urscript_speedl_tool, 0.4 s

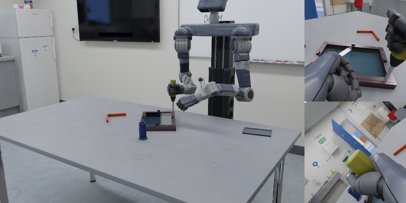R 117 400 1902, -14 -5 -99, -98 -16 15, 0, tips 37 65 102, 20 35 71, 6 34 71, -9 29 67, -21 29 64. L 170 511 1867, -27 74 61, 94 8 32, 0, tips 18 -40 106, 19 -51 108, 6 -44 68, -10 -41 61, -22 -40 56. Base. Camera 602, -1 24 97, 100 2 0

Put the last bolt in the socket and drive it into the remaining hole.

speedl(in_tool([-0.008, -0.001, 0.004, 0.00, 0.00, 0.00]), a=5) # right
rq_move(255) # right
set_thumb([0.000, 0.000, 0.000]) # right
set_index([0.000, 0.000, 0.000]) # right
set_middle([0.000, 0.000, 0.000]) # right
set_ring([0.000, 0.000, 0.000]) # right
set_little([0.000, 0.000, 0.000]) # right
speedl(in_tool([0.000, 0.000, 0.000, 0.00, 0.00, 0.00]), a=5) # left
rq_move(255) # left
set_thumb([0.000, 0.000, 0.000]) # left
set_index([0.000, 0.000, 0.000]) # left
set_middle([0.000, 0.000, 0.000]) # left
set_ring([0.000, 0.000, 0.000]) # left
set_little([0.000, 0.000, 0.000]) # left
set_base([0.000, 0.000, 0.000])
